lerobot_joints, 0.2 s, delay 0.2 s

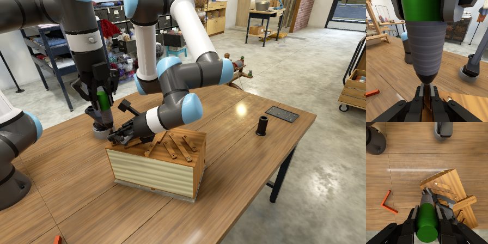R joints 33 -13 103 89 89 32, 316 -94 337, -1 1 -100, 0 100 1, 31. L joints 28 20 97 74 37 40, 324 -87 210, -74 -51 -43, -57 82 0, 9. Camera 854 -306 619, -58 58 -57, 72 70 -3
{"right_j1.pos": 32.5, "right_j2.pos": -13.4, "right_j3.pos": 103.3, "right_j4.pos": 89.5, "right_j5.pos": 89.2, "right_j6.pos": 32.4, "right_grip.pos": 36, "left_j1.pos": 27.8, "left_j2.pos": 20.4, "left_j3.pos": 96.8, "left_j4.pos": 73.8, "left_j5.pos": 37.2, "left_j6.pos": 40.2, "left_grip.pos": 11}

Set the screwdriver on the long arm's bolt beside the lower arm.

{"right_j1.pos": 32.4, "right_j2.pos": -13.5, "right_j3.pos": 103.8, "right_j4.pos": 90.0, "right_j5.pos": 89.1, "right_j6.pos": 32.3, "right_grip.pos": 25, "left_j1.pos": 27.6, "left_j2.pos": 20.3, "left_j3.pos": 96.8, "left_j4.pos": 73.6, "left_j5.pos": 37.2, "left_j6.pos": 40.1, "left_grip.pos": 0}
